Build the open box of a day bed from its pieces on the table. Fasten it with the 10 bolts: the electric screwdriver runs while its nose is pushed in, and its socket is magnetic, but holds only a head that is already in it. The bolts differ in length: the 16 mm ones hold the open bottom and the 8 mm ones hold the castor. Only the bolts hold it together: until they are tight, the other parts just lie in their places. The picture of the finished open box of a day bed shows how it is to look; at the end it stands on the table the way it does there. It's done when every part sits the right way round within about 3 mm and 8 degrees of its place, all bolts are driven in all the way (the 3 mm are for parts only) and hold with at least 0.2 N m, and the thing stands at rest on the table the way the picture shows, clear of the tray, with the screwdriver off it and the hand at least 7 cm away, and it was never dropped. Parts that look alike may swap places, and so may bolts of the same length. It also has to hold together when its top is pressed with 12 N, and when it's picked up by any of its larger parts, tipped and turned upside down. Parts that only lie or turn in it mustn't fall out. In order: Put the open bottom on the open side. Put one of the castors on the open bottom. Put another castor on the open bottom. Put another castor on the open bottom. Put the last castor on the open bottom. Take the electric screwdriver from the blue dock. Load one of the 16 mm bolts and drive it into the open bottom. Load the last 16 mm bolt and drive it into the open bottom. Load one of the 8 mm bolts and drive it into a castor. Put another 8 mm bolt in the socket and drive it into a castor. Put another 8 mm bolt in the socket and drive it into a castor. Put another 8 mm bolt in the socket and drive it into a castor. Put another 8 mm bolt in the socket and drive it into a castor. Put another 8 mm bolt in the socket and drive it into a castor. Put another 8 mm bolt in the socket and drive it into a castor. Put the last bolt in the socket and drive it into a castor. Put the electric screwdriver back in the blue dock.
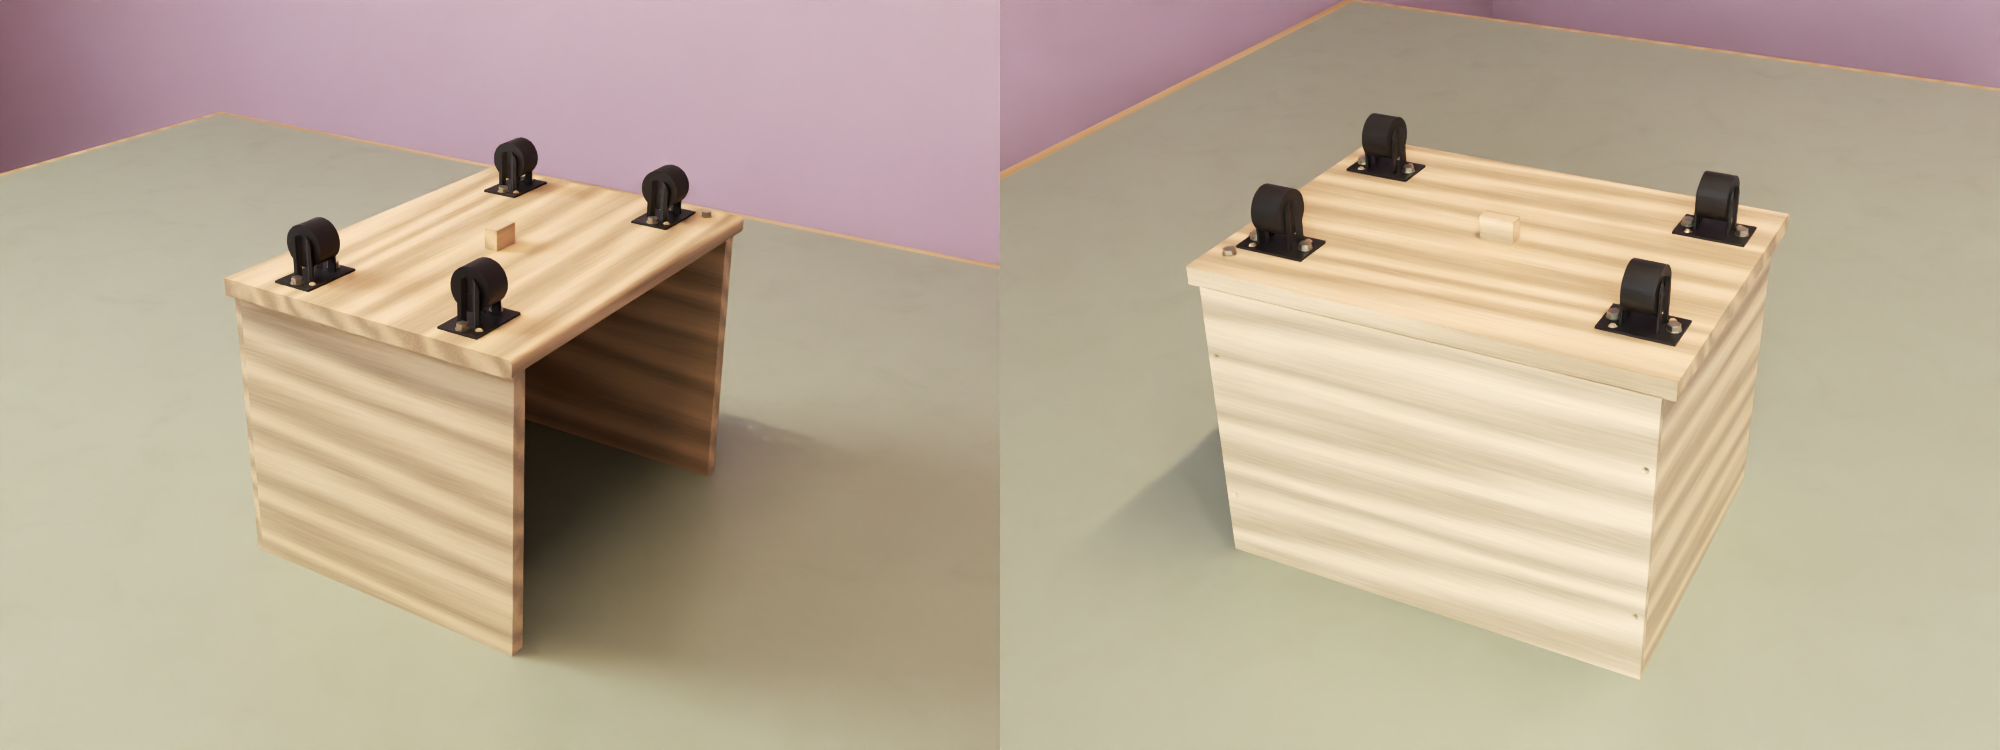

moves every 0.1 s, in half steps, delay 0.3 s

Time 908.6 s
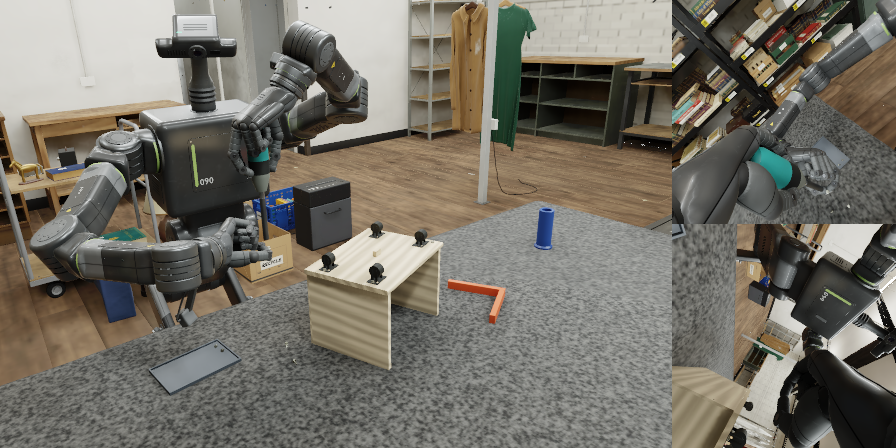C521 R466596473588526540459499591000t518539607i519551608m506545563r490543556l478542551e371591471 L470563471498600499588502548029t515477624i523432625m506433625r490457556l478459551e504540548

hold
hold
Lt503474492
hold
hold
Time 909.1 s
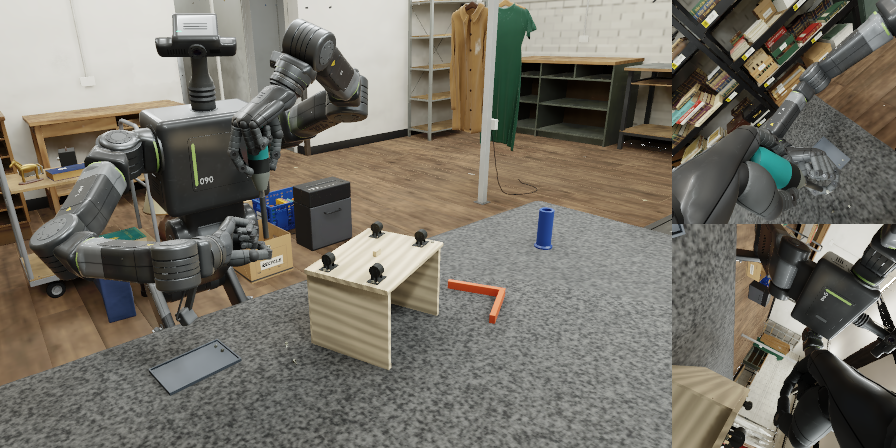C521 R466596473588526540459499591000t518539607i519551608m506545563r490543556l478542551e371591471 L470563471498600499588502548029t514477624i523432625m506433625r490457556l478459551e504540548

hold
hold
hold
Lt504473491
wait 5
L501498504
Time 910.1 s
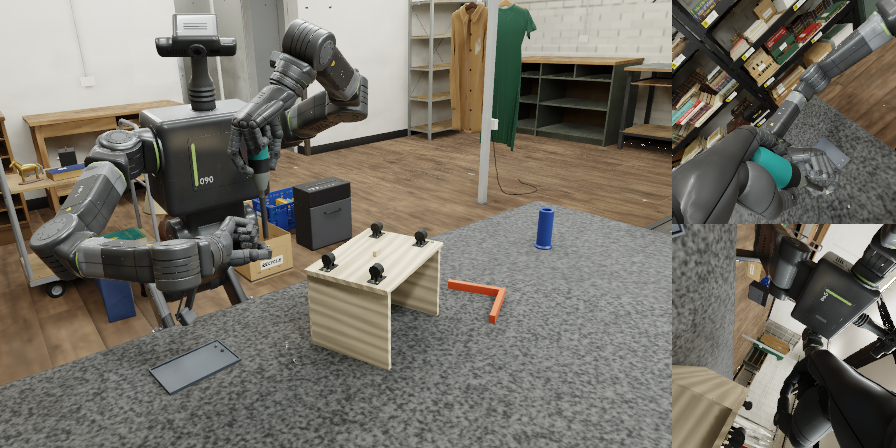C521 R466596473588526540459499591000t518539607i519551608m506545563r490543556l478542551e371591471 L470563471498600499588502548029t515477624i523432625m506433625r490457556l478459551e504540548

L499502504
L499508504
L499510504
L501508504
hold
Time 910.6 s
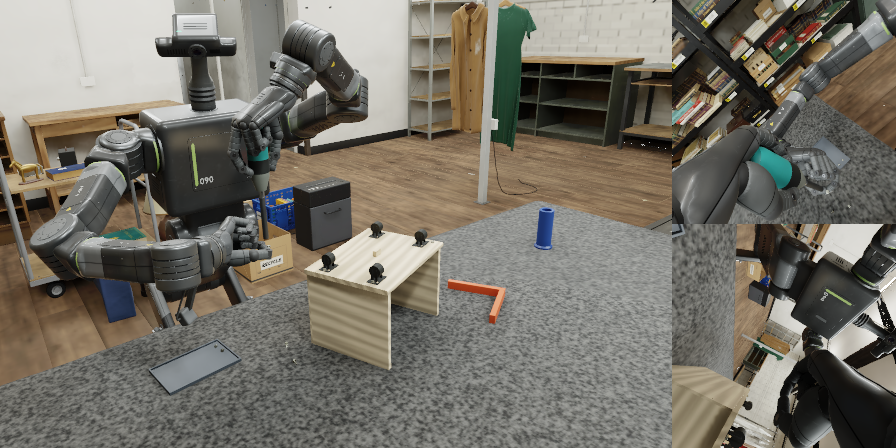C521 R466596473588526540459499591000t518539607i519551608m506545563r490543556l478542551e371591471 L470564471498600499588502548029t515477624i523432625m506433625r490457556l478459551e505540548

hold
hold
hold
hold
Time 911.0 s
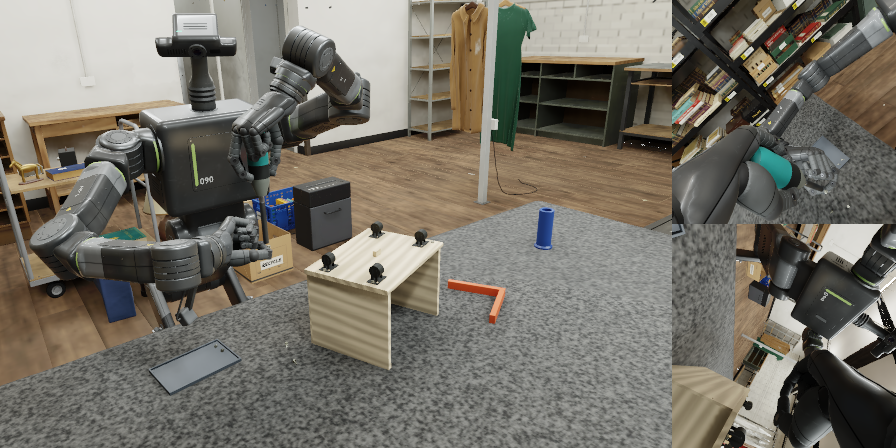C521 R466596473588526540459499591000t518539607i519551608m506545563r490543556l478542551e371591471 L470566471498600499588502548029t515477624i523432625m506433625r490457556l478459551e506541548

hold
L501496504
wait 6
L502496508
L502498510t503474491
L505498513
L505500513
L505500511i499513497
L502500508
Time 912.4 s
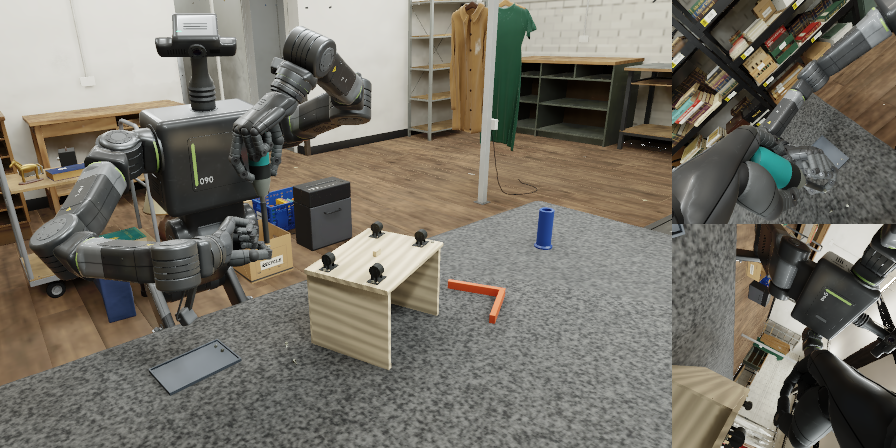C521 R466596473588526540459499591000t518539607i519551608m506545563r490543556l478542551e371591471 L470566472498600499588502548029t515477624i523432625m506433625r490457556l478459551e506541549

L499502504
L498502502
L500502502
L500502502
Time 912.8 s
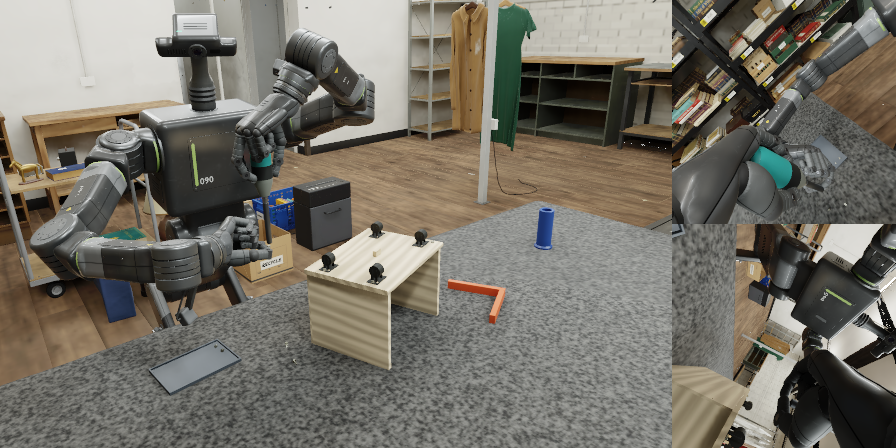C521 R466596473588526540459499591000t518539607i519551608m506545563r490543556l478542551e371591471 L471567473498600499588502548029t515477624i524432626m506433625r490457556l478459551e508542550

L500502502
L500502502
L499494504
hold
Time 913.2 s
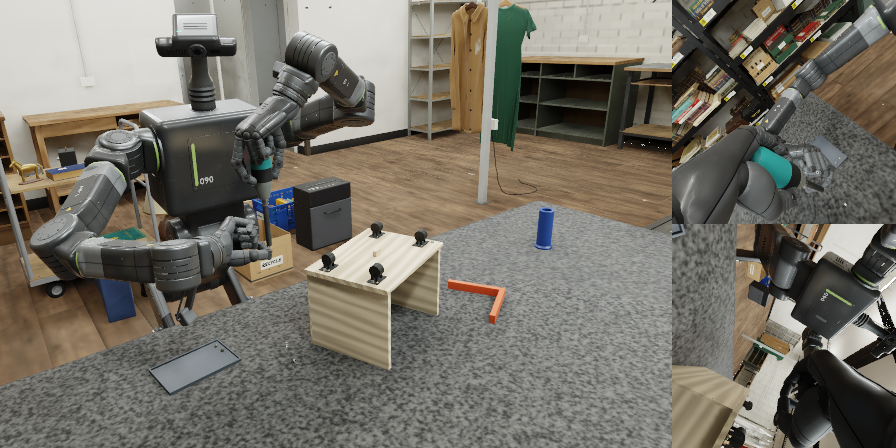C521 R466597473588526540459499591000t518539607i519551608m506545563r490543556l478542551e371591471 L471568472498600499588502548029t515477624i524432626m506433625r490457556l478459551e508543550

hold
L501496504
hold
hold
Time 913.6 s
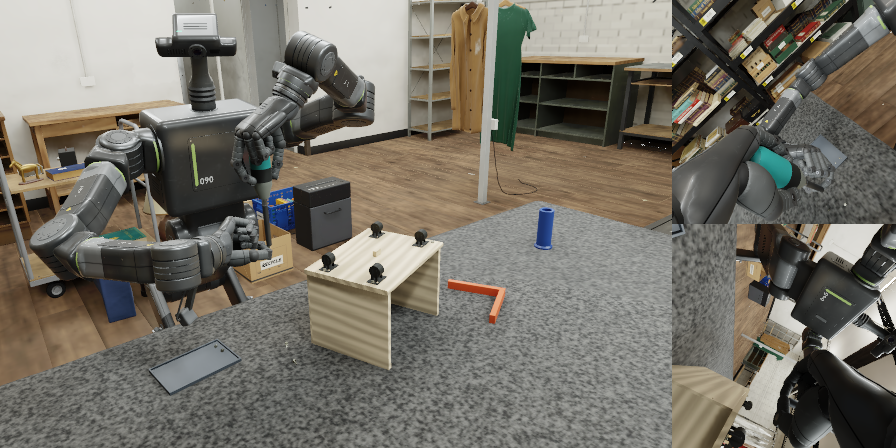C521 R466596473588526540459499591000t518539607i519551608m506545563r490543556l478542551e371591471 L470568472498600499588502548029t515477624i524432626m506433625r490457556l478459551e508543550

hold
L501498504
L501500504500498500500
L501500504500488500500t503474492
L501500504500474500500i498514496
L501498504498464500500
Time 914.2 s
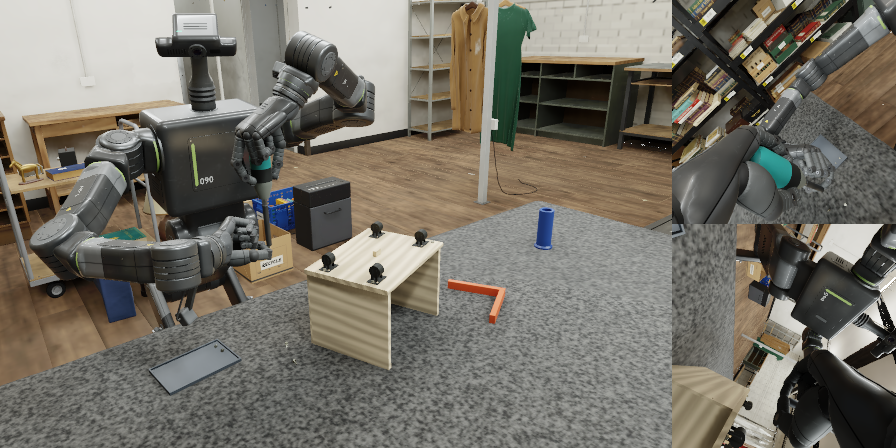C521 R466596473588526540459499591000t518539607i519551608m506545563r490543556l478542551e371591471 L471568472498600499588502548029t515477624i524432626m506433625r490457556l478459551e508543550

L501498504498462500500
Rt501515490 L501498504500462500500
L500498502500462500500
L500498502500462500500e508478519
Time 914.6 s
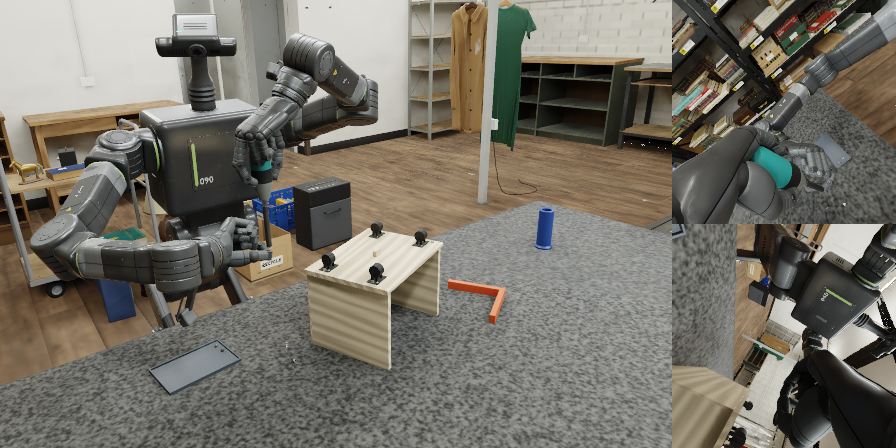C521 R466597473588526540459499591000t518539607i519551608m506545563r490543556l478542551e371591471 L471568473498600499580502560029t515477624i524433626m506433625r490457556l478459551e511542552

L500498502500464500500
L501498504500474500500
Li497514496
L501494504t504474492
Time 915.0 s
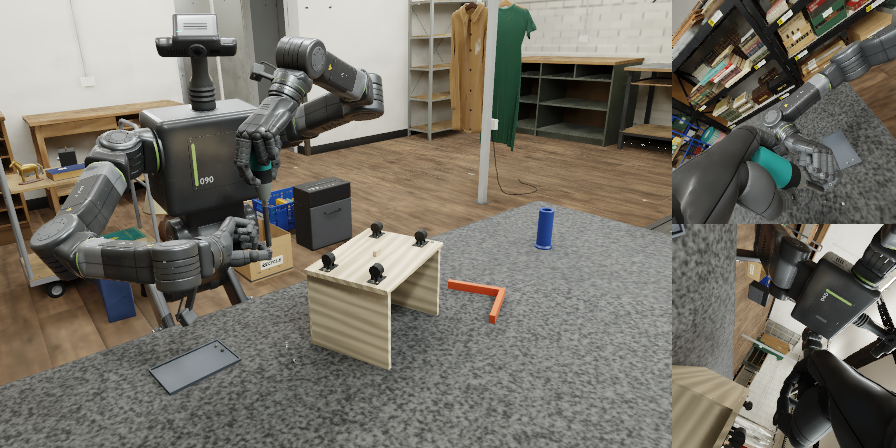C521 R466597473588526540459499591000t518539607i519551608m506545563r490543556l478542551e371592471 L470568475499600499563502578029t515477624i525433626m506433625r490457556l478459551e514539556

L501490504
L500488502
hold
hold
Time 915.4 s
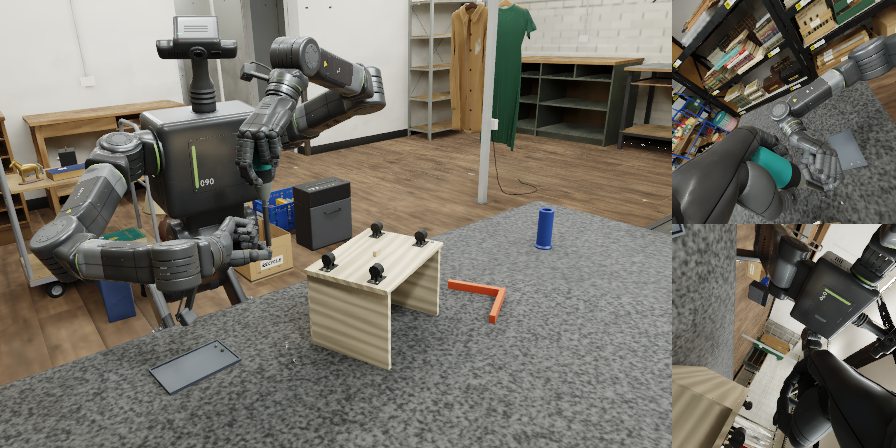C521 R466596473588526540459499591000t518539607i519551608m506545563r490543556l478542551e371592471 L470568476499600499553502585029t515477624i524432626m506433625r490457556l478459551e514537557

hold
hold
Lt502474492
L501500504
L501504504
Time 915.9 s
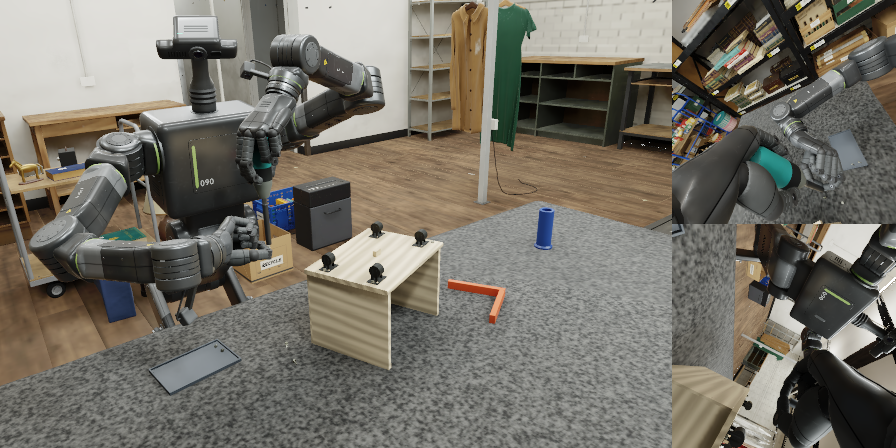C521 R466596473588526540459499591000t518539607i519551608m506545563r490543556l478542551e371592471 L470567475499600499553502585029t516477624i524432626m506433625r490457556l478459551e514537557

L501504504500488500500
Ri503486489 L501500504500472500500
L501498504500460498500
L501498504500456498500
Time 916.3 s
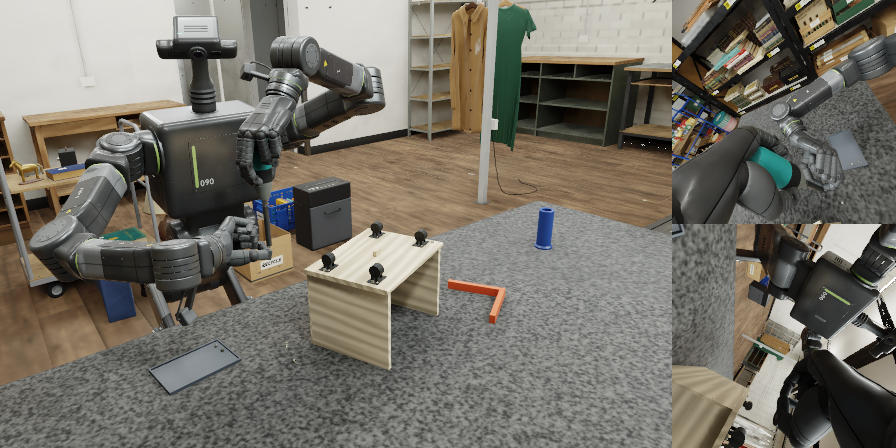C521 R466597473588526540459499591000t518539607i519551608m506545563r490543556l478542551e371592471 L470568475499600499553502585029t515477624i524432626m506433625r490457556l478459551e514537557

Rt500515490 L501496504498456500500
L500498502498456500500e488468509
L502498502500458500500
L501498504500458500500
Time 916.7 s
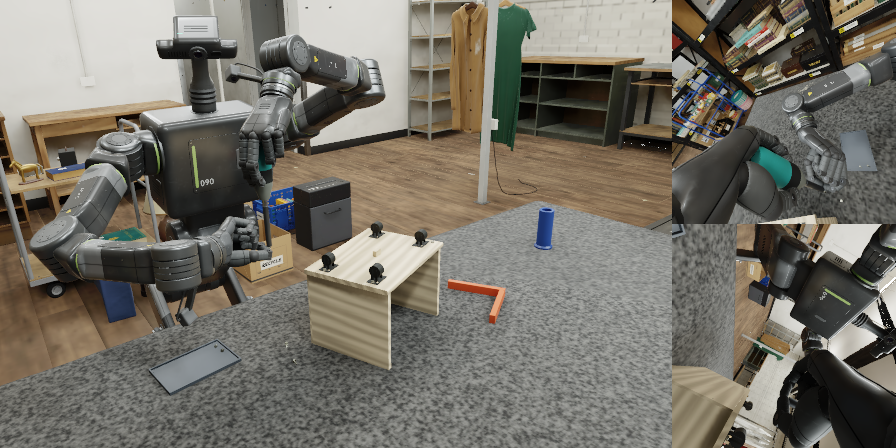C521 R466597473588526540459499591000t518539607i519551608m506545563r490543556l478542551e371592471 L469568477500600499530501596029t515477624i524432626m506433625r490457556l478459551e514533559

L501498504500470500500
hold
L500492502
L501488504
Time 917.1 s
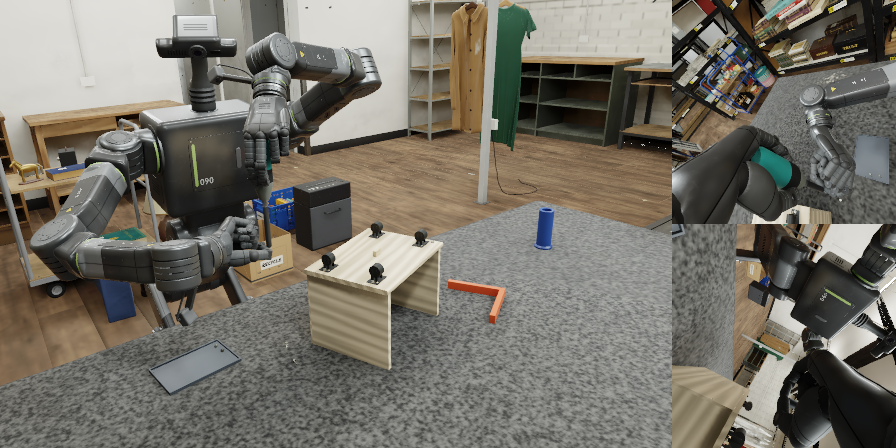C521 R466597473588526540459499591000t518539607i520551608m506545563r490543556l478542551e371592471 L468568478500600498502502600029t515477624i524432626m506433625r490457556l478459551e511528560

L499486504
hold
hold
hold
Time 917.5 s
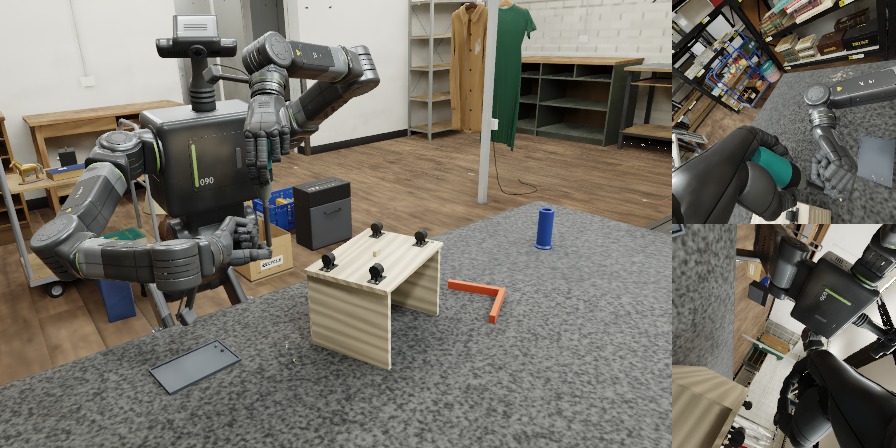C521 R466596473588526540459499591000t518539607i519551608m506545563r490543556l478542551e371592471 L468568478500600498499502600029t515477624i524433626m506433625r490457556l478459551e510526560

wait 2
L501500504
L500506502
L502508502
hold
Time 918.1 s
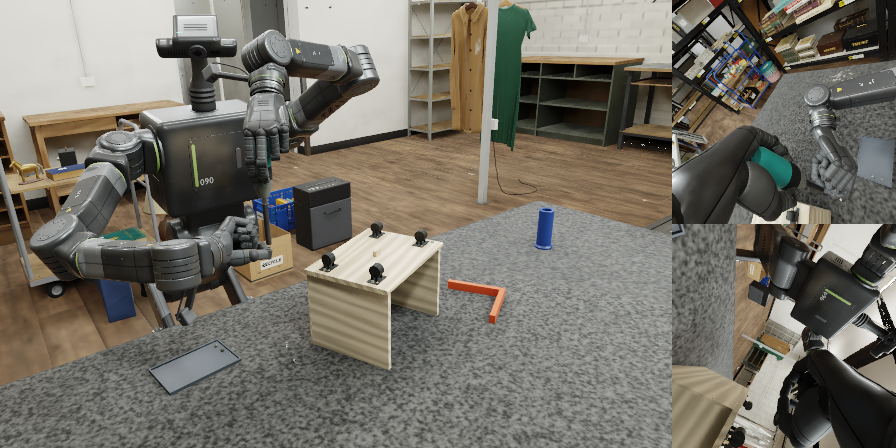C521 R466596473588526540459499591000t518539607i519551608m506545563r490543556l478542551e371592471 L467567478500600498499502600029t515477624i524432626m506433625r490457556l478459551e510526560

hold
hold
L501492504
L501486504
L501484504
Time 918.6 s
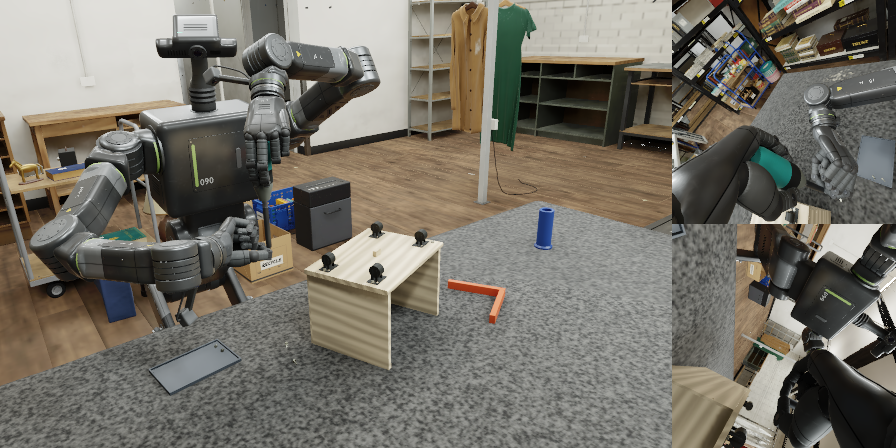C521 R466597473588526540459499591000t518539607i519551608m506545563r490543556l478542551e371592471 L468569478500600498499502600029t515477624i524433626m506433625r490457556l478459551e510527560

hold
hold
hold
hold
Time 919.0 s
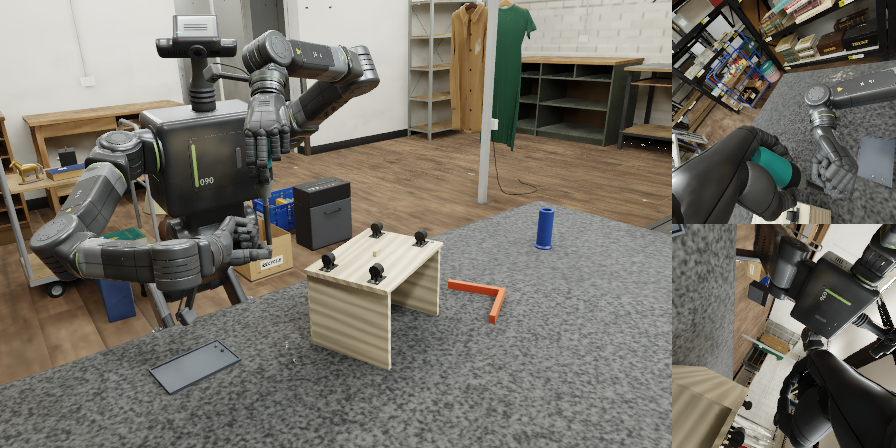C521 R466596473588526540459499591000t518539607i519551608m506545563r490543556l478542551e371592471 L468567478500600498499502600029t515477624i524432626m506433625r490457556l478459551e510526560

hold
L499500504
L499506504
L501506504500512500500e504508501
L501502504500528500500
L501498504500540500500
L501496504500542500500
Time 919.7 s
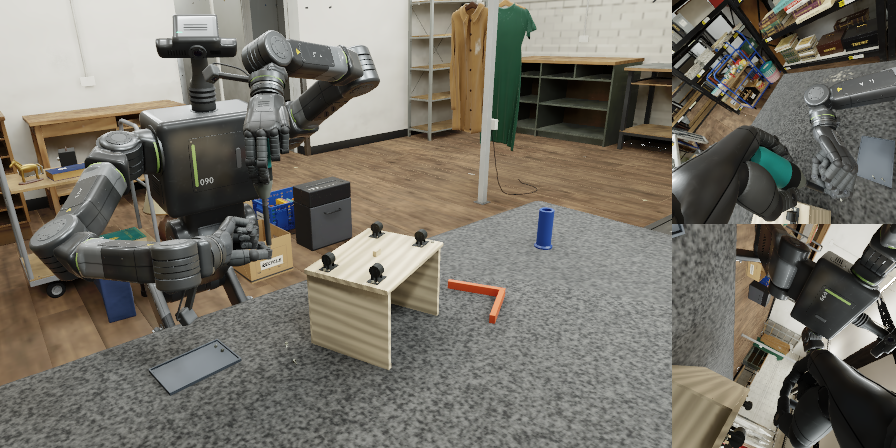C521 R466596473588526540459499591000t518539607i519551608m506545563r490543556l478542551e371592471 L468568478500600498499502600029t515477624i524432626m506433625r490457556l478459551e510527560

L501496506500544500500
L499498506500544500500
L499498504500544500500
L499498504500542500500e503524487
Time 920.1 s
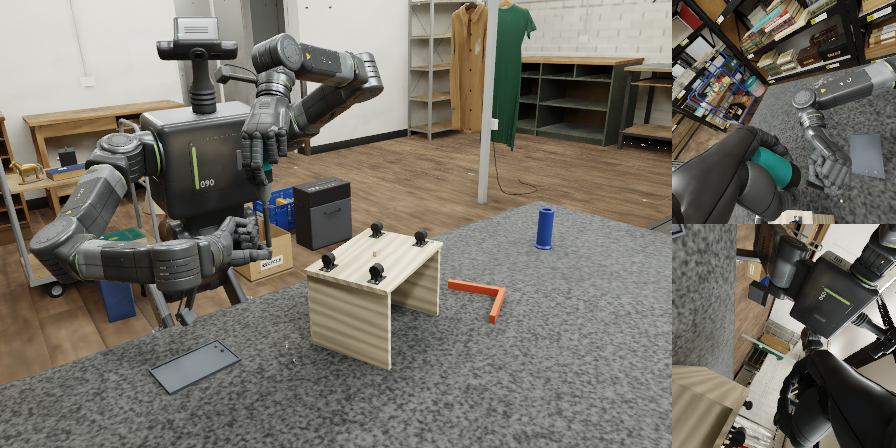C521 R466596473588526540459499591000t518539607i519551608m506545563r490543556l478542551e371592471 L469568477500600498521502598029t515477624i524432626m506433625r490457556l478459551e513531560

Re504498501 L501498504500530500500
Le499506496
L501498504
L500482502
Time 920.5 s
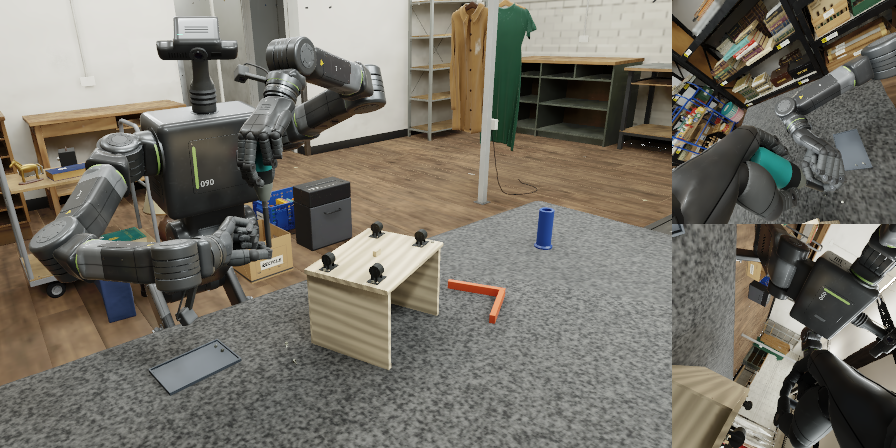C521 R466596473588526540459499591000t517539607i519551608m506545563r490543556l478542551e371592471 L470569476499600498548502588029t515477624i524432626m506433625r490457556l478459551e514537558

L499486504
hold
hold
hold
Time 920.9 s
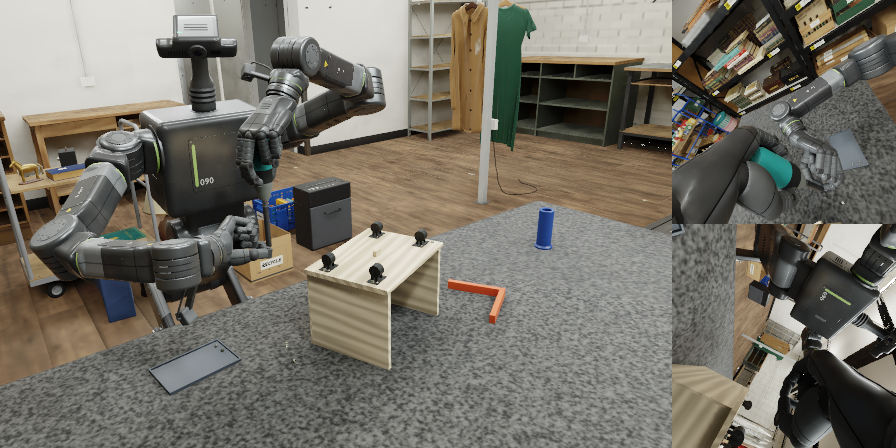C521 R466596473588525540459499591000t517539607i519551608m506545563r490543556l478542551e371591471 L470568475499600498553502585029t515477624i524432626m506433625r490457556l478459551e514537557

hold
hold
Rt503515490 L500498502
L500504502
L500504502500510500500
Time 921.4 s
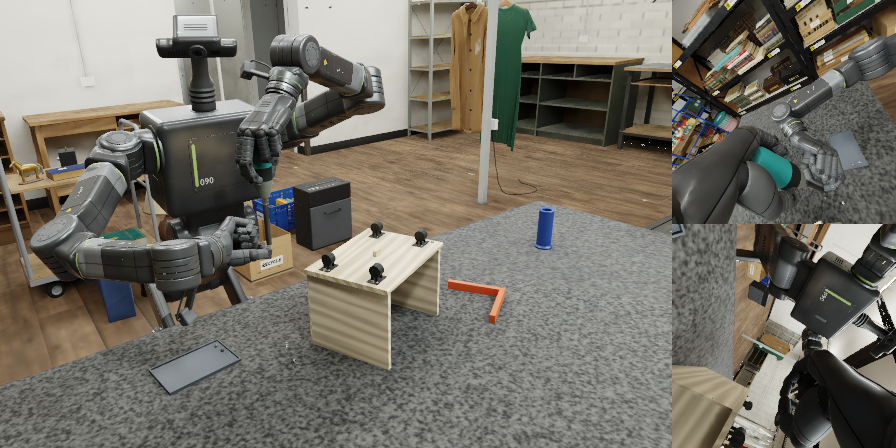C521 R466596473588526540459499591000t516539606i519551608m506545563r490543556l478542551e371592471 L470567475499600498553502585029t515477624i524432626m506433625r490457556l478459551e514537557

L501502504500524500500
L501498504500534500500
L499498506500538500500
L499498506500538500500
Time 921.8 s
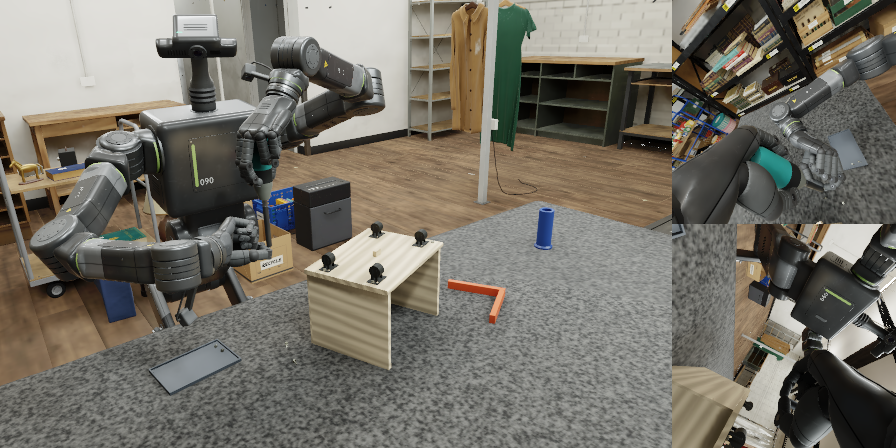C521 R466597473588526540459499591000t517539606i519551608m506545563r490543556l478542551e371592471 L470568475499600498556502583029t515477624i524432626m506433625r490457556l478459551e514538557

L499498504500540500500
L499498504500538500500
L499498504500538500500
L499498504500528500500
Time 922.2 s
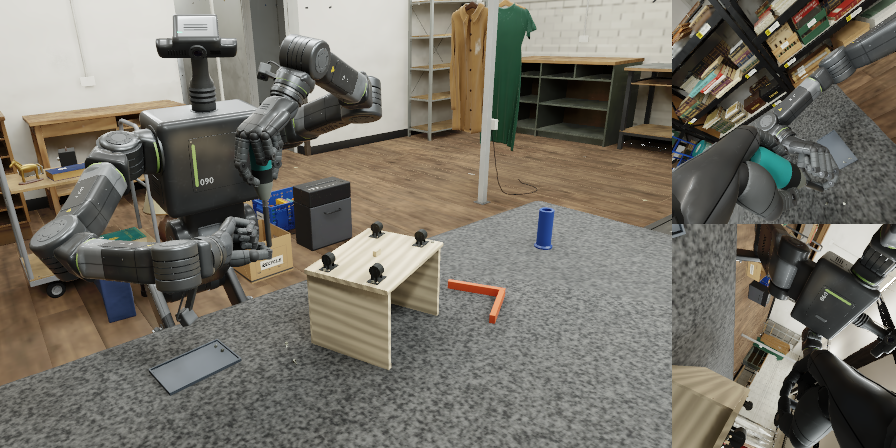C521 R466597473588526540459499591000t517539606i519551608m506545563r490543556l478542551e371592471 L471568474498600498575502566029t515477624i524432626m506433625r490457556l478459551e512542554

L501500504e490500492
L501494504
L503488503
L501484504
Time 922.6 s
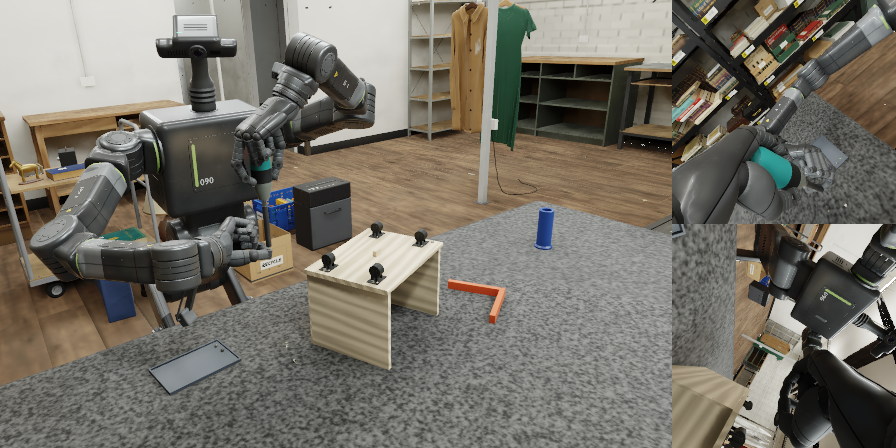C521 R466597473588526540459499591000t517539606i519551608m506545563r490543556l478542551e371592471 L470568472498600499588502548029t515477624i524433626m506433625r490457556l478459551e509544549

hold
hold
Rt502515491
hold
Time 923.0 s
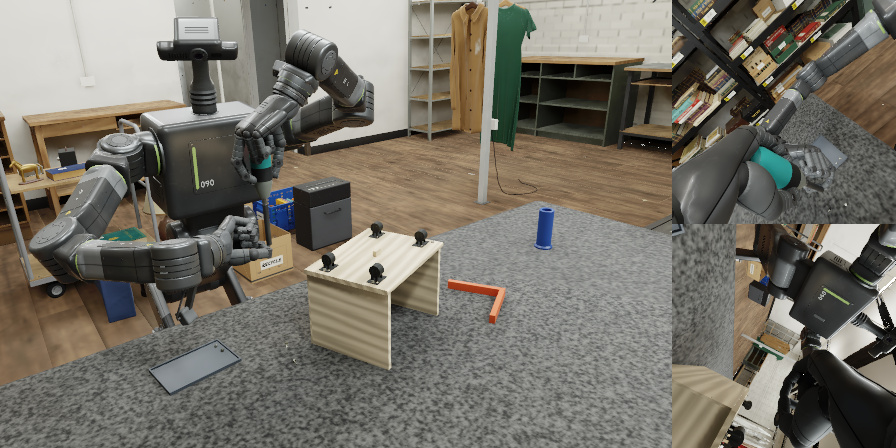C521 R466596473588526540459499591000t517539606i519551608m506545563r490543556l478542551e371592470 L471567472498600499588502548029t515477624i524432626m506433625r490457556l478459551e508543549

hold
L501500504
L501504504
L501506504
hold
L501500504
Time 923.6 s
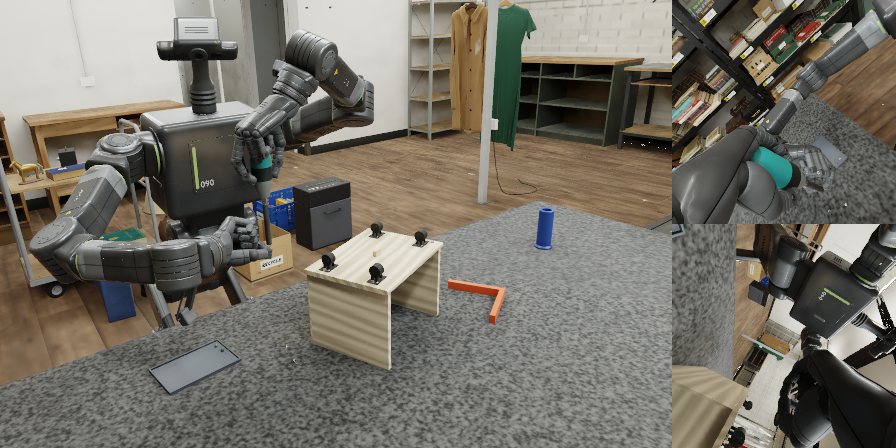C521 R466596473588526540459499591000t517539606i519551608m506545563r490543556l478542551e371593471 L471567472498600499588502548029t515477624i524432626m506433625r490457556l478459551e508543549

hold
L501494504
L501488504
Rt503515491 L499486506
hold
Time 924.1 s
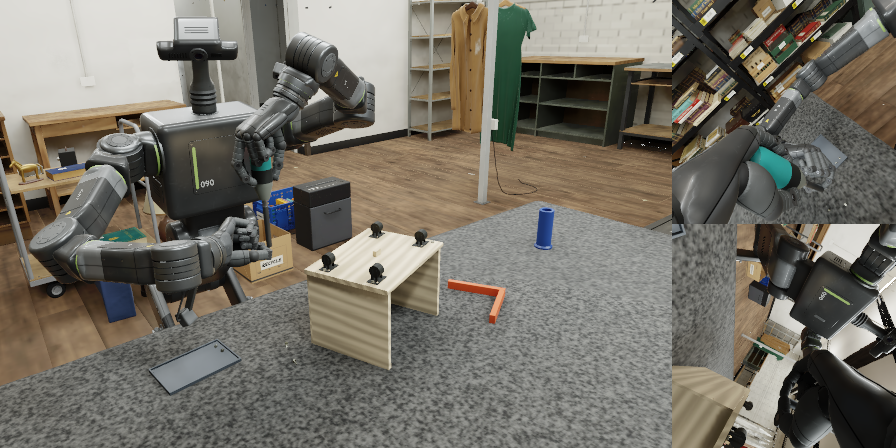C521 R466597473588526540459499591000t517539606i519551608m506545563r490543556l478542551e371593471 L471568472498600499588502548029t515477624i524433626m506433625r490457556l478459551e508544549

hold
hold
hold
hold
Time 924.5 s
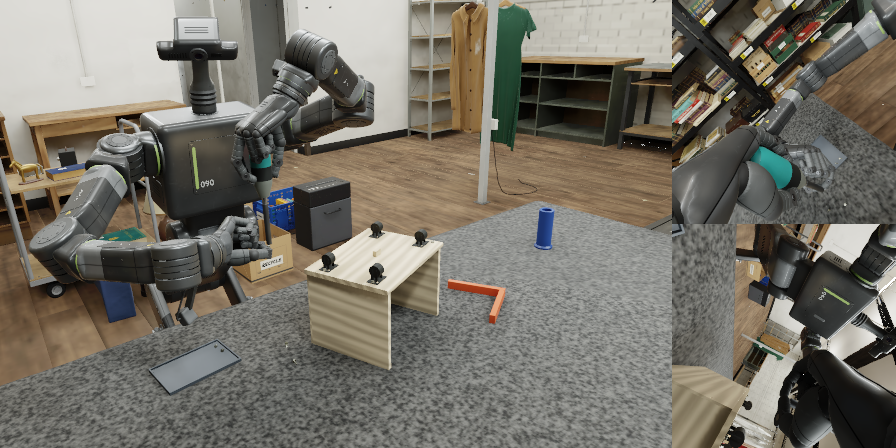C521 R466596473588526540459499591000t517539606i519551608m506545563r490543556l478542551e371593471 L471567473498600499588502548029t515477624i524432626m506433625r490457556l478459551e508543549

L500490502
L500482502
L500476498
L497476495
L497480495
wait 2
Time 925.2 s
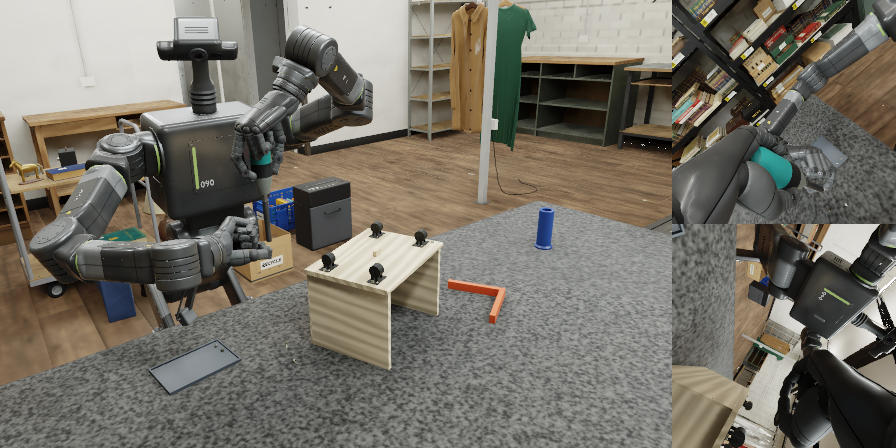C521 R466596473588526540459499591000t517539606i519551608m506545563r490543556l478542551e371593471 L471565472498600499588502548029t515477624i524432626m506433625r490457556l478459551e507542549

R501498504
Li498515495
hold
hold
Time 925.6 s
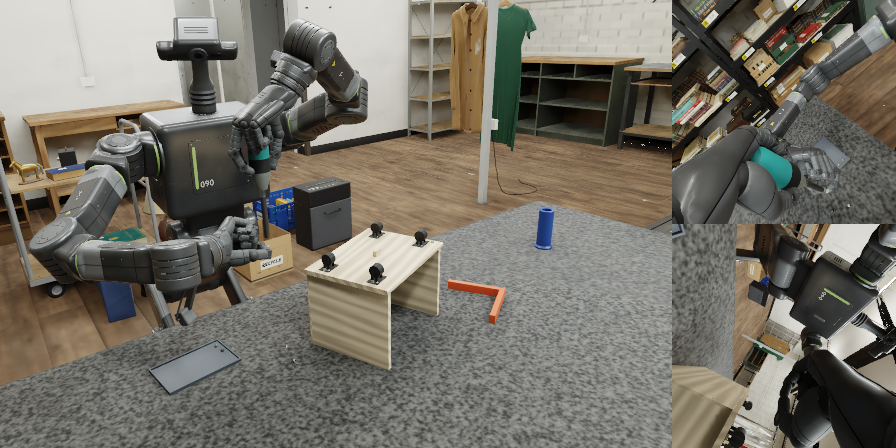C521 R466596473588526540459499591000t517539606i519551608m506545563r490543556l478542551e371593471 L470563471498600499588502548029t515477624i524432626m506433625r490457556l478459551e504541548

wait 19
Lt504474492
hold
hold
Lt503474492
hold
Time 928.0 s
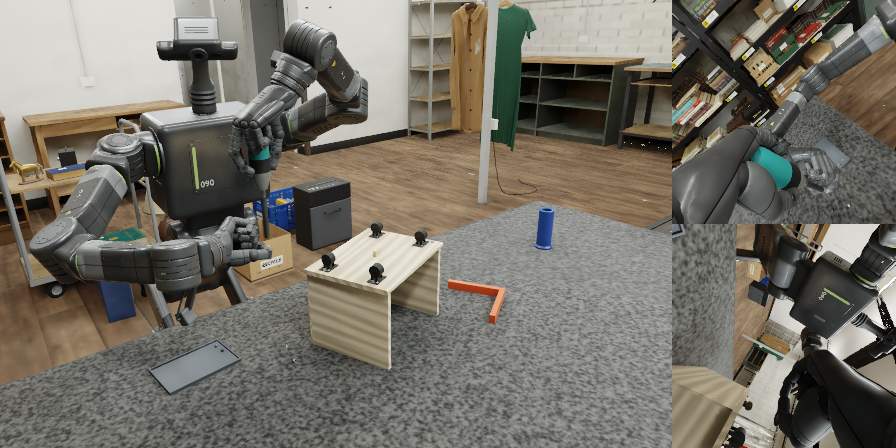C521 R466596473588526540459499591000t517539606i519551608m506545563r490543556l478542551e371593471 L470563471498600499588502548029t515477624i524433625m506433625r490457556l478459551e504541548

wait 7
Lt502474492
hold
Rt504515491
hold
hold
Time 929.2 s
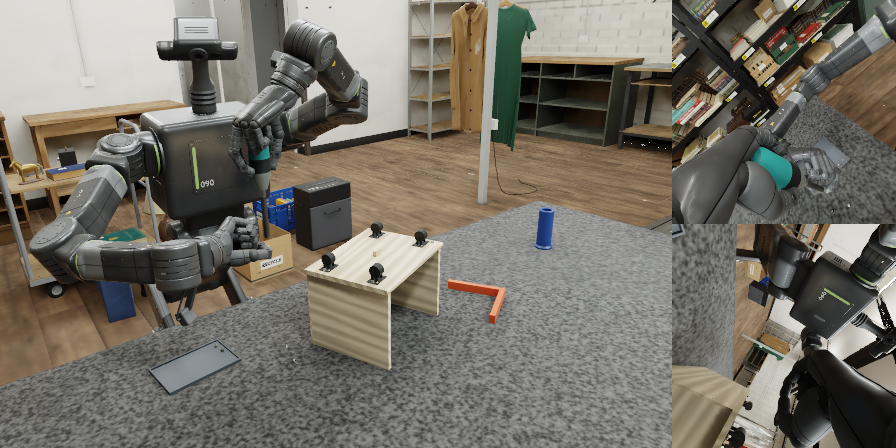C521 R466596473588526540459499591000t517539606i519551608m506545563r490543556l478542551e371593471 L470563471498600499588502548029t515477624i524433625m506433625r490457556l478459551e504541548

hold
Rt503515491
hold
hold
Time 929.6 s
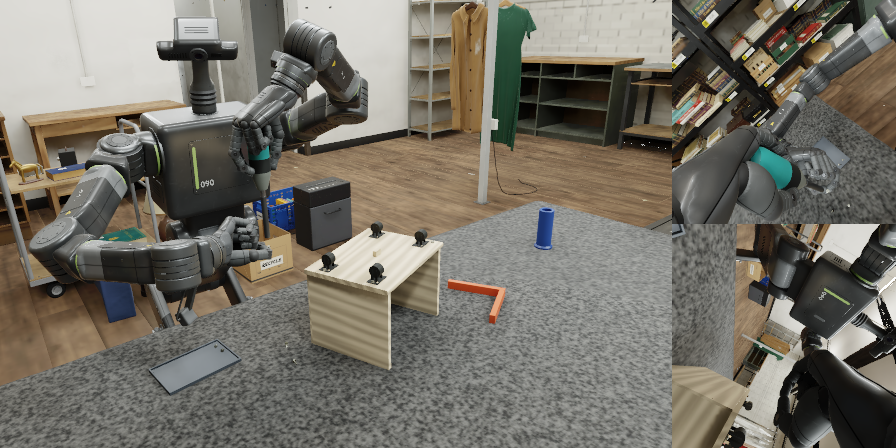C521 R466596473588526540459499591000t518539607i519551608m506545563r490543556l478542551e371593471 L470563471498600499588502548029t515477624i524433625m506433625r490457556l478459551e504541548

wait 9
R501498504502498500500 Lt503474492
R501498504511494495500
R501498504517490494500
R500500502
hold
hold
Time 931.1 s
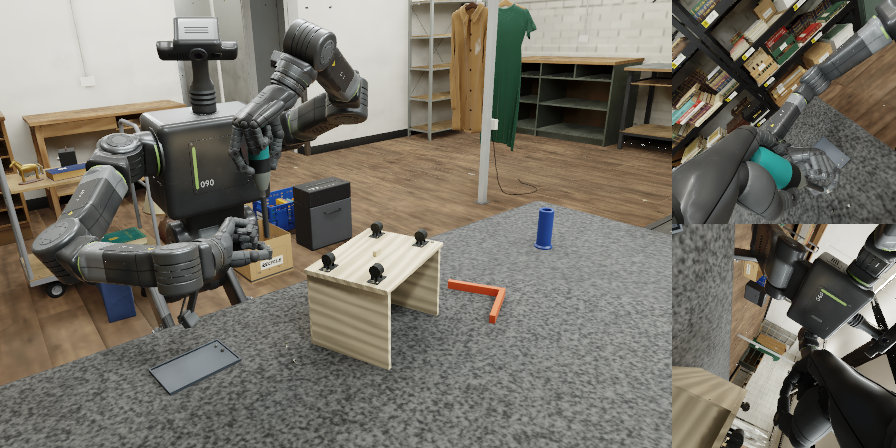C521 R466596473587522543456496590000t518539607i519551608m506545563r490543556l478542551e372593471 L470563471498600499588502548029t515477624i524433625m506433625r490457556l478459551e504541548

hold
hold
hold
hold
